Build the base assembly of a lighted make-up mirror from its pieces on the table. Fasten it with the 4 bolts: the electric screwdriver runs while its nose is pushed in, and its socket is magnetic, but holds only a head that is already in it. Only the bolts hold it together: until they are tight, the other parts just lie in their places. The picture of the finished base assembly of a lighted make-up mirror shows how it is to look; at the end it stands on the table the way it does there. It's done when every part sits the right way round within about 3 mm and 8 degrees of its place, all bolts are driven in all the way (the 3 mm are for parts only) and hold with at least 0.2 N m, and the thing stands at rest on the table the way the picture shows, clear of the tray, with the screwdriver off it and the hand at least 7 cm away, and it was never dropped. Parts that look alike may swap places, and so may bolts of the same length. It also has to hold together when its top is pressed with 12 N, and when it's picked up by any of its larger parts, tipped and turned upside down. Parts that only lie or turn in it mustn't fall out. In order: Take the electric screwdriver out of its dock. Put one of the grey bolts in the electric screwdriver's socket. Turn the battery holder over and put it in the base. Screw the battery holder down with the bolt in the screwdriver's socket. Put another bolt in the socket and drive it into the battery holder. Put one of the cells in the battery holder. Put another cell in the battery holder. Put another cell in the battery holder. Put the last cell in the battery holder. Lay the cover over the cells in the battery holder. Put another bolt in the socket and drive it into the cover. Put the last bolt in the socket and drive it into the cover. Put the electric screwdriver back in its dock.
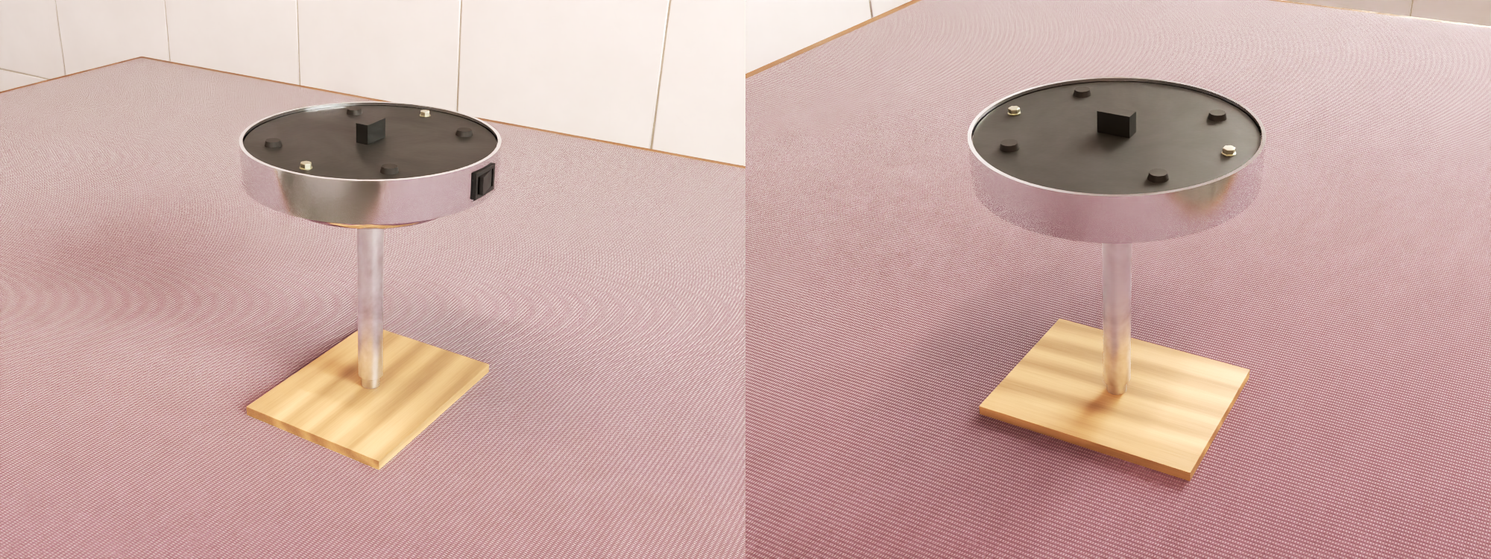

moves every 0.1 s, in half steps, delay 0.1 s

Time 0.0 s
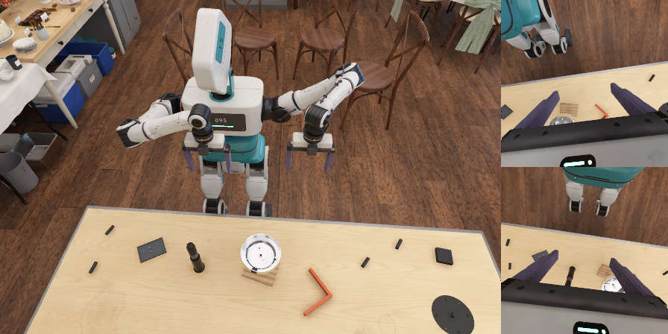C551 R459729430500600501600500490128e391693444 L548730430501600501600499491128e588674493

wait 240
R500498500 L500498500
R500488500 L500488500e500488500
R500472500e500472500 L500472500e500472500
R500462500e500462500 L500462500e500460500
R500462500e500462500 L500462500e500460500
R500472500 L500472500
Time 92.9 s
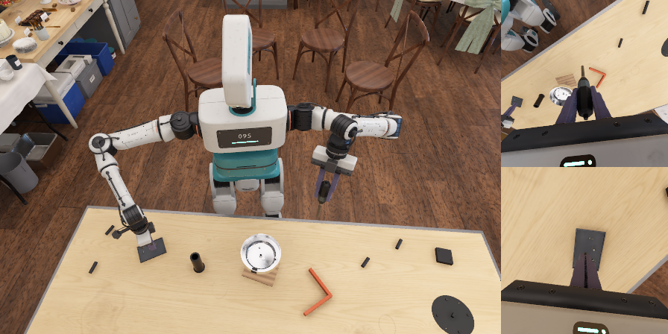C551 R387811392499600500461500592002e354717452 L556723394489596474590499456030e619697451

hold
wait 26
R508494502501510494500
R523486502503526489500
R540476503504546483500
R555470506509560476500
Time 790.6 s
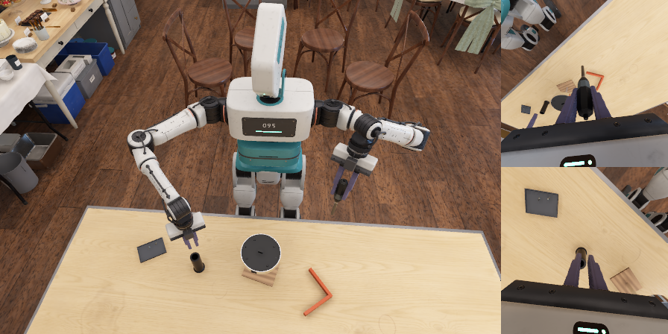C551 R436784381500600501593500538017e396704442 L570723397484595475583500444030e640702441

R412542514500532500500
R413542516500530500500e474510537
R412542517501530502500
R409542517499532503490
R410542514498532501500
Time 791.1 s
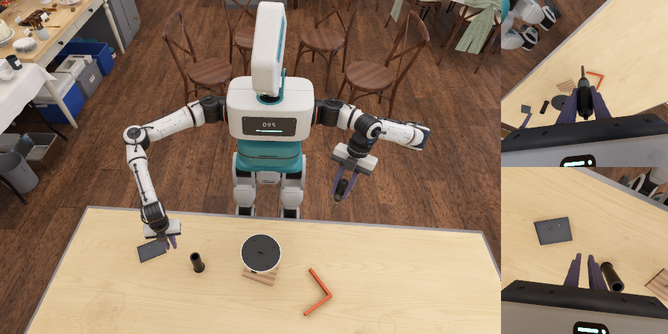C551 R412796385500600502600500509017e389708452 L570723397484595475583500444030e640701442

R411542513500530500494
R411540513500530500500
R419536513498530501500
R427528512498526501500
R441522508498520501500e499502503
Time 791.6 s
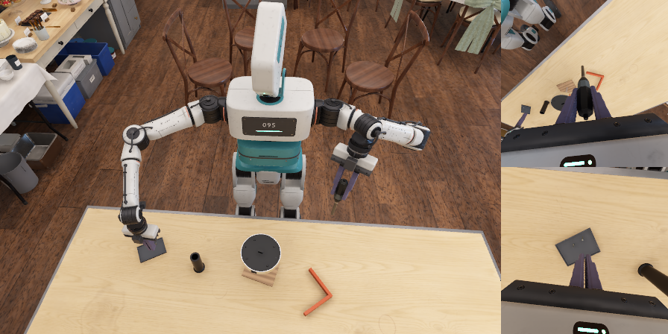C551 R388807389501600501598500480009e385713459 L570723397484595475583500444030e640701442

R459516506501514502500 Le499502498
R478512502501508502500e501502497
R491506501 Le498504497
Re500496500
Le502496503
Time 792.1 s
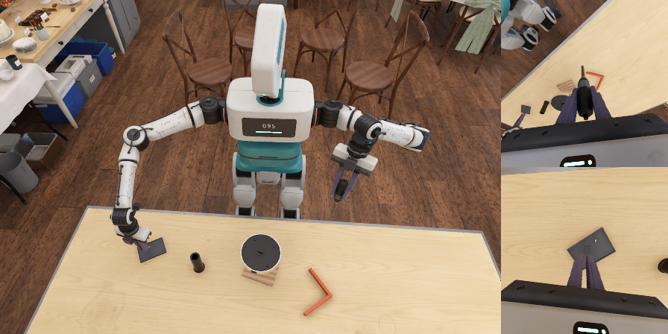C551 R381810390500600501596500471009e385714459 L570723397484595475583500444030e640702441

hold
hold
hold
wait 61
R501502502
R502512503500496500500
